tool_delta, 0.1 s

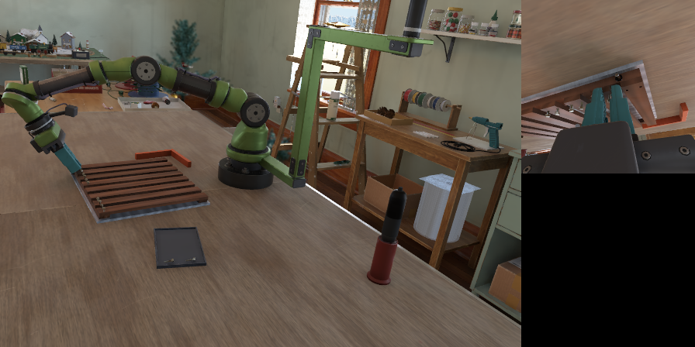R -461 437 1064, 50 85 18, -34 0 94, 10. Camera 476, 4 36 93, 99 -11 0

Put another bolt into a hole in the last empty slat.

R497500494
